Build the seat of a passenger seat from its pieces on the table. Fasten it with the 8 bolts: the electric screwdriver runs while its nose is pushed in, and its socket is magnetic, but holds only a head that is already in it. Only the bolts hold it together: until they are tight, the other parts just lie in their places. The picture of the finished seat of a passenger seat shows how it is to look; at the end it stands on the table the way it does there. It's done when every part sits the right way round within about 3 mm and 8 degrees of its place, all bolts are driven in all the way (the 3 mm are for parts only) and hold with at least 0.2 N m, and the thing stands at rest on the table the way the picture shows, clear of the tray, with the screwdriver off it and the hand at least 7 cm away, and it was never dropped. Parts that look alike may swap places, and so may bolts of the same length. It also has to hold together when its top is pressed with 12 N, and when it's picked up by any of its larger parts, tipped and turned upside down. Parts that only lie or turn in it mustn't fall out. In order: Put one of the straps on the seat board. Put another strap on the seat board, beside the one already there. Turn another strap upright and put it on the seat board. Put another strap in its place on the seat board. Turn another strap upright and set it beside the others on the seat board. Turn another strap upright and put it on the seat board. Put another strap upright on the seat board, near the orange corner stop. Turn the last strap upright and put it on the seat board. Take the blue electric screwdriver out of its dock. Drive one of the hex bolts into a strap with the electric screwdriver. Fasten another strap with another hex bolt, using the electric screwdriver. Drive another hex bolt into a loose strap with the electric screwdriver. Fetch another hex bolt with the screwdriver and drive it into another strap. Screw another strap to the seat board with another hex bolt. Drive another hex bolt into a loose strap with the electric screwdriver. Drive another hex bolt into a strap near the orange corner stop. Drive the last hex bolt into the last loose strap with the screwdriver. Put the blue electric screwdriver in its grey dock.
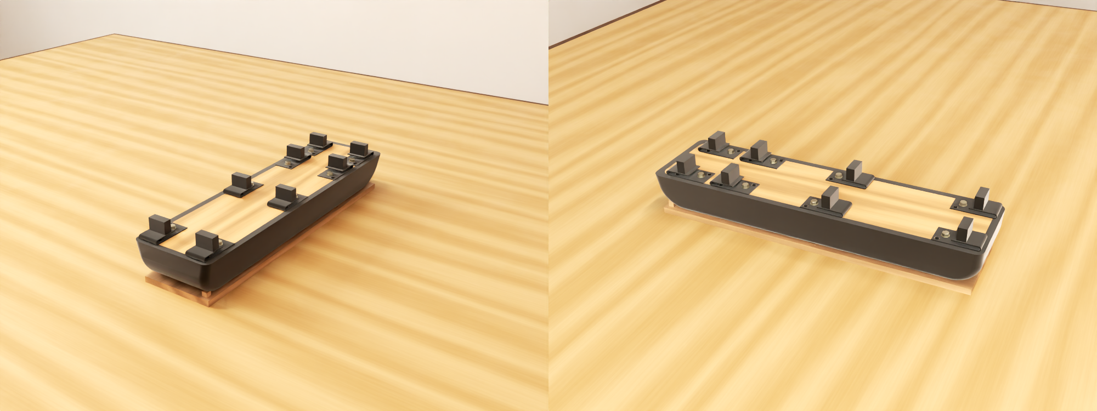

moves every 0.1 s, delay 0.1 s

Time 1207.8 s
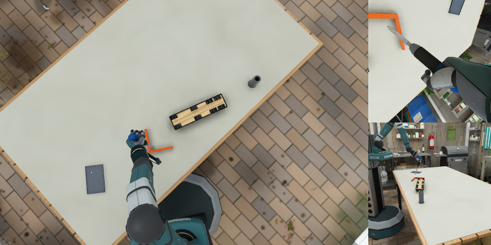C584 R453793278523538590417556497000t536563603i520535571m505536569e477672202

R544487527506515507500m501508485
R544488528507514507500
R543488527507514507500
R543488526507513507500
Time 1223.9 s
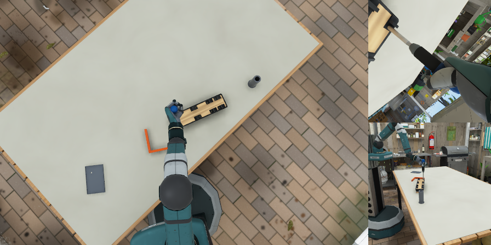C584 R499792307556526579417526550000t536563603i519535571m505536569e496685220

hold
hold
hold
hold
Ri502510487
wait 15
Ri501510487
hold
Rm501509485
hold
hold
hold
hold
hold
hold
hold
Ri502510487
R500500500
R500501500
R500502500
hold
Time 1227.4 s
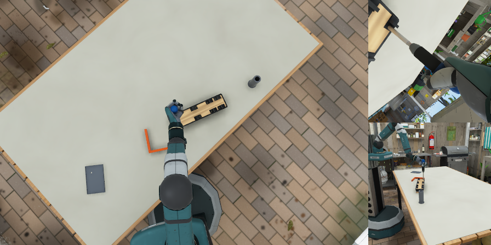C584 R500793307556527578417526550000t536563603i520535571m506536569e496685220

R498502498
R496502496500499500500
R500502497500500500500
R507502502500502501500
R505501504500501501500m501509486
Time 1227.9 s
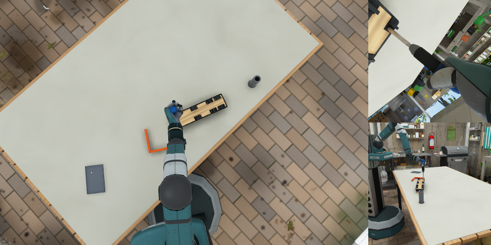C584 R499793306556526579417526550000t536563603i520535571m505536568e495685220

R494501504499499500500
R494501499
R502501493
R506501496501501500500
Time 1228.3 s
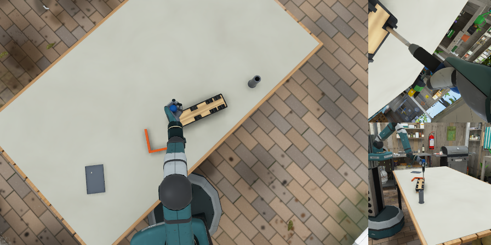C584 R499793308556527579417526550000t536563603i520535571m506536569e495685220

R504501505
R501502507
R499502501m500509486
R499502497
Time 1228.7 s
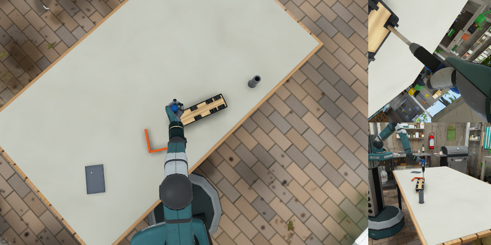C584 R500793308556527578418526551000t536563603i520535571m506536569e496686220

R500503498
R501504500500500500500
R501505501
R501505500
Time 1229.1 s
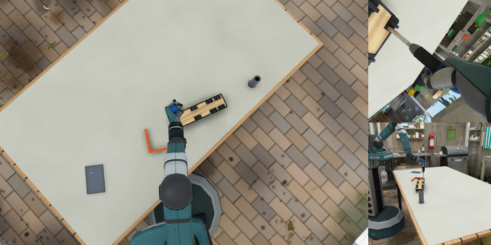C584 R499793308556528578417526550000t536563603i520535571m505536569e496686220

R501505500
R501505500
R501505500
R501506500
